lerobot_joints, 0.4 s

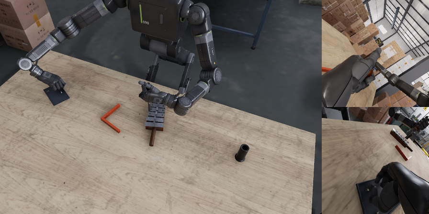R joints 61 43 -57 29 104 -100 -126, 468 -429 7, -2 8 -100, -29 95 9, 4, tips 17 34 107, 18 61 108, 6 44 74, -10 40 66, -21 39 60. L joints 21 27 -14 90 130 -72 11, 409 98 235, -56 -81 20, -83 55 -10, 0, tips 69 -94 79, 22 -33 70, 5 -29 61, -12 -28 58, -29 -50 72. Torso joints 282. Base. Camera 1167 517 1083, -58 -25 -77, -40 91 1
{"right_j1.pos": 61.3, "right_j2.pos": 42.5, "right_j3.pos": -56.7, "right_j4.pos": 28.5, "right_j5.pos": 103.7, "right_j6.pos": -100.2, "right_j7.pos": -126.5, "right_grip.pos": 4, "right_thumb_x.pos": 17.4, "right_thumb_y.pos": 33.6, "right_thumb_z.pos": 106.7, "right_index_x.pos": 18.4, "right_index_y.pos": 60.8, "right_index_z.pos": 108.2, "right_middle_x.pos": 5.8, "right_middle_y.pos": 43.6, "right_middle_z.pos": 73.8, "right_ring_x.pos": -10.3, "right_ring_y.pos": 39.9, "right_ring_z.pos": 66.3, "right_little_x.pos": -20.9, "right_little_y.pos": 38.8, "right_little_z.pos": 59.6, "left_j1.pos": 21.0, "left_j2.pos": 27.0, "left_j3.pos": -14.0, "left_j4.pos": 90.3, "left_j5.pos": 129.9, "left_j6.pos": -71.8, "left_j7.pos": 10.6, "left_grip.pos": 0, "left_thumb_x.pos": 68.6, "left_thumb_y.pos": -93.8, "left_thumb_z.pos": 79.0, "left_index_x.pos": 21.7, "left_index_y.pos": -32.6, "left_index_z.pos": 69.7, "left_middle_x.pos": 4.9, "left_middle_y.pos": -29.4, "left_middle_z.pos": 60.9, "left_ring_x.pos": -11.6, "left_ring_y.pos": -28.0, "left_ring_z.pos": 58.4, "left_little_x.pos": -29.4, "left_little_y.pos": -49.9, "left_little_z.pos": 72.4, "t1.pos": 282.3, "forward.pos": 0.0, "left.pos": 0.0, "turn_left.pos": 0.0}

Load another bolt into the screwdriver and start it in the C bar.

{"right_j1.pos": 61.4, "right_j2.pos": 41.1, "right_j3.pos": -56.9, "right_j4.pos": 25.2, "right_j5.pos": 103.1, "right_j6.pos": -100.0, "right_j7.pos": -128.7, "right_grip.pos": 4, "right_thumb_x.pos": 17.4, "right_thumb_y.pos": 33.6, "right_thumb_z.pos": 106.7, "right_index_x.pos": 18.3, "right_index_y.pos": 60.6, "right_index_z.pos": 108.1, "right_middle_x.pos": 5.7, "right_middle_y.pos": 43.7, "right_middle_z.pos": 74.0, "right_ring_x.pos": -10.3, "right_ring_y.pos": 39.8, "right_ring_z.pos": 66.3, "right_little_x.pos": -20.7, "right_little_y.pos": 38.7, "right_little_z.pos": 59.5, "left_j1.pos": 21.0, "left_j2.pos": 27.1, "left_j3.pos": -14.0, "left_j4.pos": 90.4, "left_j5.pos": 129.8, "left_j6.pos": -71.8, "left_j7.pos": 10.6, "left_grip.pos": 0, "left_thumb_x.pos": 64.4, "left_thumb_y.pos": -95.9, "left_thumb_z.pos": 79.6, "left_index_x.pos": 22.2, "left_index_y.pos": -35.0, "left_index_z.pos": 64.0, "left_middle_x.pos": 5.1, "left_middle_y.pos": -32.7, "left_middle_z.pos": 58.2, "left_ring_x.pos": -11.7, "left_ring_y.pos": -30.5, "left_ring_z.pos": 54.5, "left_little_x.pos": -29.4, "left_little_y.pos": -49.8, "left_little_z.pos": 71.7, "t1.pos": 282.3, "forward.pos": -0.1, "left.pos": 0.2, "turn_left.pos": 0.0}
